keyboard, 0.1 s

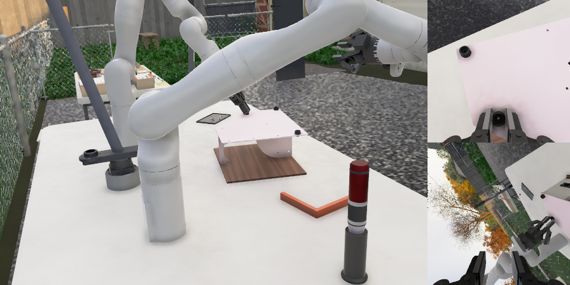R 357 164 1222, -49 10 86, -44 83 -35, 32. L 80 353 1415, 49 86 -11, -21 -1 -98, 15. Camera 510, -2 32 95, 100 6 0

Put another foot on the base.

L> z16
